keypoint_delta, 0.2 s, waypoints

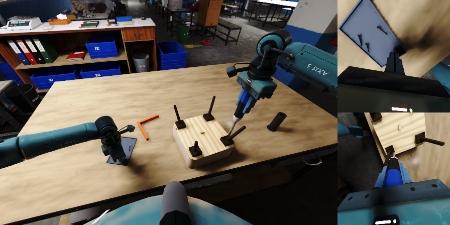R 267 327 381, -1 100 0, -20 0 98, 31. L -214 569 313, 0 100 0, 53 0 -85, 2. Base. Head 2 43. Camera 597, 0 68 73, 100 0 0

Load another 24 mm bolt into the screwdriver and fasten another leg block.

R484468497488500529501500468 L500476499518499500514501508 B500500500 E501500
